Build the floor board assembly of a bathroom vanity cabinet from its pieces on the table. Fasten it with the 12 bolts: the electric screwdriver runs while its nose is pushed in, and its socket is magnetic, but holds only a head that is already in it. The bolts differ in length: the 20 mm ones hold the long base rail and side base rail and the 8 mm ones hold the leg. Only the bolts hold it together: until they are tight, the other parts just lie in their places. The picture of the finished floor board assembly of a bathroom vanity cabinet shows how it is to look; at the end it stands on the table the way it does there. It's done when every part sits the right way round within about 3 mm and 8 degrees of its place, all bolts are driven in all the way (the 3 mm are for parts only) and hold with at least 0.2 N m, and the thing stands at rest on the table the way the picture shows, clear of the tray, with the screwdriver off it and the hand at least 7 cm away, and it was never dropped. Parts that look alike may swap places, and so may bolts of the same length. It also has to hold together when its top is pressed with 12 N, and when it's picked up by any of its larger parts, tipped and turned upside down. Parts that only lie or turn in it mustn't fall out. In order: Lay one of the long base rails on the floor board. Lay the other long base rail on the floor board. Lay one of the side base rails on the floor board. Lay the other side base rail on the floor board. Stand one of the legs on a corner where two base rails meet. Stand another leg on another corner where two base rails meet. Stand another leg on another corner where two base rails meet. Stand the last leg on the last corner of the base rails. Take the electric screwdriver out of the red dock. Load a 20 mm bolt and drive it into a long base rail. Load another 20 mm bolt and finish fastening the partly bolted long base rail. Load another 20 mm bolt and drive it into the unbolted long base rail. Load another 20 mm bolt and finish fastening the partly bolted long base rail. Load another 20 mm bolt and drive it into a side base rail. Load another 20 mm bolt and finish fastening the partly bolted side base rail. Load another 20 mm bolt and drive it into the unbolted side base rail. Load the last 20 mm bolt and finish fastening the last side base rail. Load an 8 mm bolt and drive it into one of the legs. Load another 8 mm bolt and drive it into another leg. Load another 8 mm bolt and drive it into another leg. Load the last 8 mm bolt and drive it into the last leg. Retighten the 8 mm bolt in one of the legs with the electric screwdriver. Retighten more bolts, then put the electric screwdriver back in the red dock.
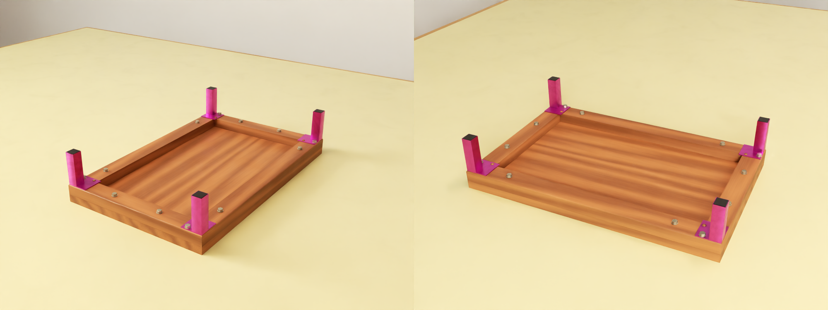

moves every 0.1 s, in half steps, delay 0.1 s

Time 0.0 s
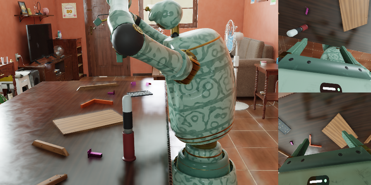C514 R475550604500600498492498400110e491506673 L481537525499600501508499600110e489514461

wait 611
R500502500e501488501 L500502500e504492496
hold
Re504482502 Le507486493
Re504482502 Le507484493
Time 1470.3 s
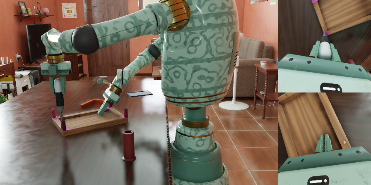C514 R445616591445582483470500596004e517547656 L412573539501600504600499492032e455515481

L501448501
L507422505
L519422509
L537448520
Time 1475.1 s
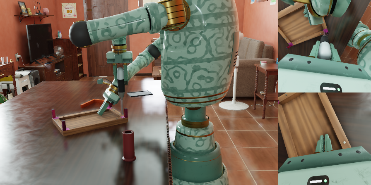C514 R444616591445582483470500596004e517547656 L475568571501600504600499492032e448512503

hold
hold
hold
hold
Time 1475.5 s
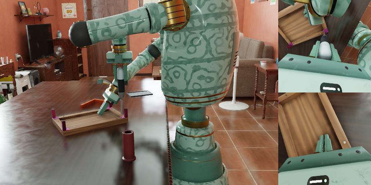C514 R444616591445582483470500596004e517547656 L475568571501600504600499492032e448512503

hold
hold
hold
hold
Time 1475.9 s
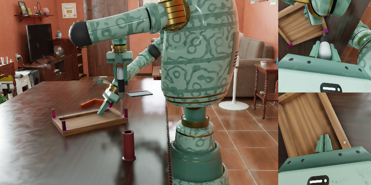C514 R444616591445582483470500596004e517547656 L475568571501600504600499492032e448512503

hold
hold
hold
hold
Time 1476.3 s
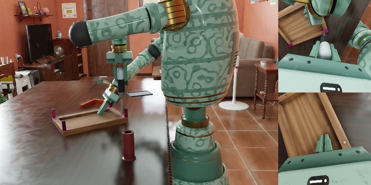C514 R444616591445582483470500596004e517547656 L475568571501600504600499492032e448512503

hold
hold
hold
hold
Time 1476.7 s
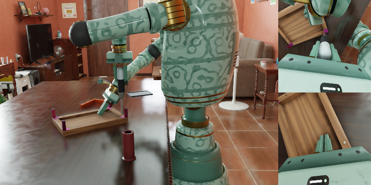C514 R444616591445582483470500596004e517547656 L475568571501600504600499492032e448512503

hold
hold
hold
hold
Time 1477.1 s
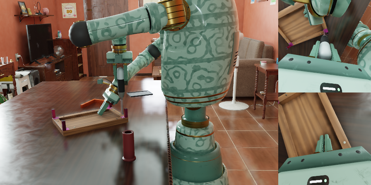C514 R444616591445582483470500596004e517547656 L475568571501600504600499492032e448512503

hold
hold
hold
hold
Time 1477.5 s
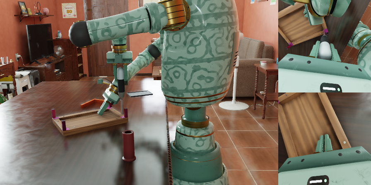C514 R444616591445582483470500596004e517547656 L475568571501600504600499492032e448512503

hold
hold
hold
hold
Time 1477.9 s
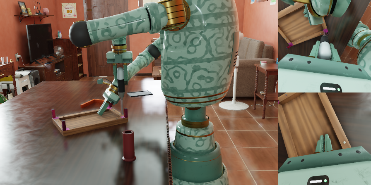C514 R444616591445582483470500596004e517547656 L475568571501600504600499492032e448512503

hold
hold
hold
hold
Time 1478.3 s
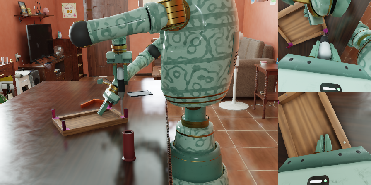C514 R444616591445582483470500596004e517547656 L475568571501600504600499492032e448512503

hold
hold
hold
hold
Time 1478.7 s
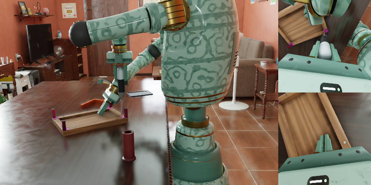C514 R444616591445582483470500596004e517547656 L475568571501600504600499492032e448512503

hold
hold
hold
hold
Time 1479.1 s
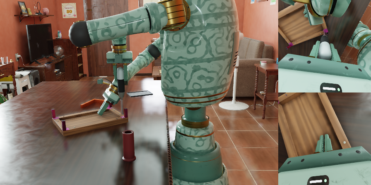C514 R444616591445582483470500596004e517547656 L475568571501600504600499492032e448512503

hold
hold
hold
hold
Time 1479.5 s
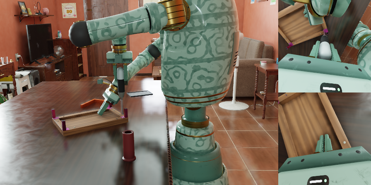C514 R444616591445582483470500596004e517547656 L475568571501600504600499492032e448512503

hold
hold
hold
hold
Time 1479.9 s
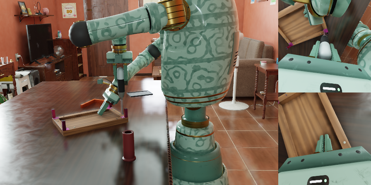C514 R444616591445582483470500596004e517547656 L475568571501600504600499492032e448512503

hold
hold
hold
hold
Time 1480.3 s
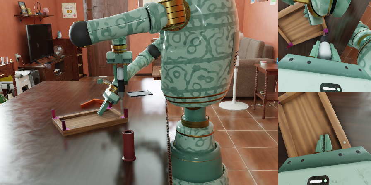C514 R444616591445582483470500596004e517547656 L475568571501600504600499492032e448512503

hold
hold
hold
hold
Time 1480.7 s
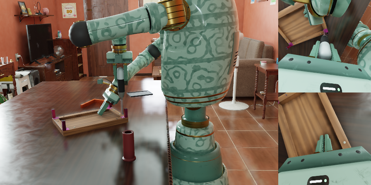C514 R444616591445582483470500596004e517547656 L475568571501600504600499492032e448512503

hold
hold
hold
hold
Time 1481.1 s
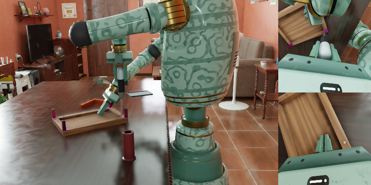C514 R444616591445582483470500596004e517547656 L475568571501600504600499492032e448512503

hold
hold
hold
hold
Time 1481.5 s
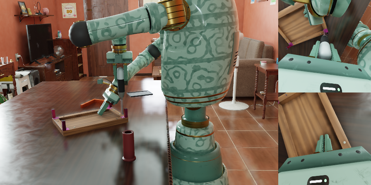C514 R444616591445582483470500596004e517547656 L475568571501600504600499492032e448512503

hold
hold
hold
hold
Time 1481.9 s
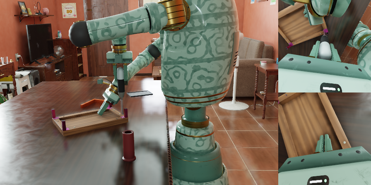C514 R444616591445582483470500596004e517547656 L475568571501600504600499492032e448512503

hold
hold
hold
hold
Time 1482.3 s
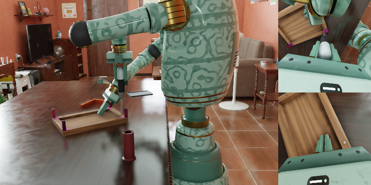C514 R444616591445582483470500596004e517547656 L475568571501600504600499492032e448512503

hold
hold
hold
hold
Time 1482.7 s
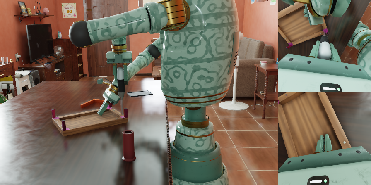C514 R444616591445582483470500596004e517547656 L475568571501600504600499492032e448512503

hold
hold
hold
hold
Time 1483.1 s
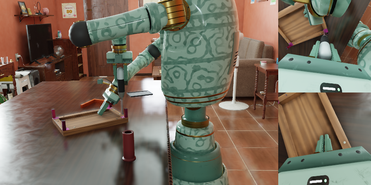C514 R444616591445582483470500596004e517547656 L475568571501600504600499492032e448512503

hold
hold
hold
hold
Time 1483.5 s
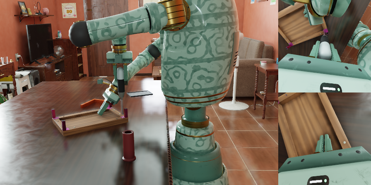C514 R444616591445582483470500596004e517547656 L475568571501600504600499492032e448512503

hold
hold
hold
hold
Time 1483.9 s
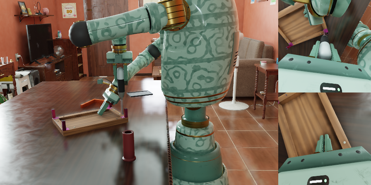C514 R444616591445582483470500596004e517547656 L475568571501600504600499492032e448512503

hold
hold
hold
hold
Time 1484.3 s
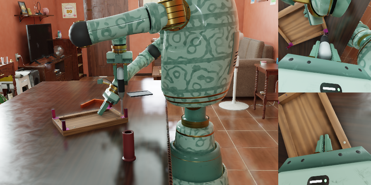C514 R444616591445582483470500596004e517547656 L475568571501600504600499492032e448512503

hold
hold
hold
hold
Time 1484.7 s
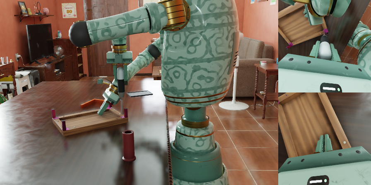C514 R444616591445582483470500596004e517547656 L475568571501600504600499492032e448512503

hold
hold
hold
hold
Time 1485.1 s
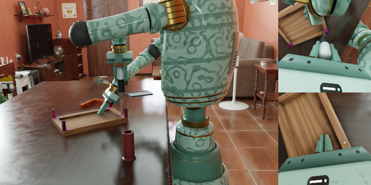C514 R444616591445582483470500596004e517547656 L475568571501600504600499492032e448512503

hold
hold
hold
hold
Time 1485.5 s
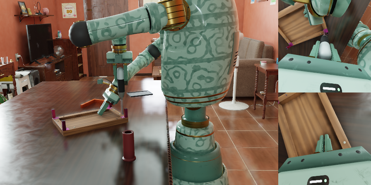C514 R444616591445582483470500596004e517547656 L475568571501600504600499492032e448512503

hold
hold
hold
hold
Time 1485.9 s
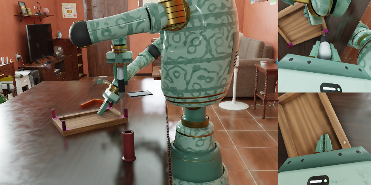C514 R444616591445582483470500596004e517547656 L475568571501600504600499492032e448512503

hold
hold
hold
hold
